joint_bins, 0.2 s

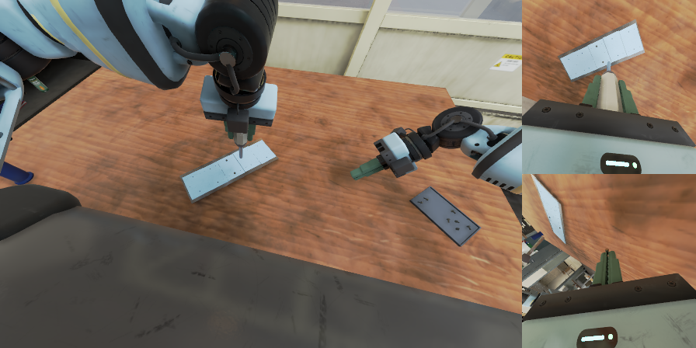R joints 111 50 -95 88 -50 69 19, 503 -187 835, -26 65 -71, 1 -73 -68, 2. L joints 135 30 -90 118 -89 99 98, 450 117 976, 22 16 -96, 18 -98 -12, 30. Torso joints 360. Base. Camera 197 15 1246, 51 12 -85, 22 -97 0

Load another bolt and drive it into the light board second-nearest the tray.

114 119 142 126 132 124 80 0 128 120 136 113 143 129 124 34 128 128 128 128
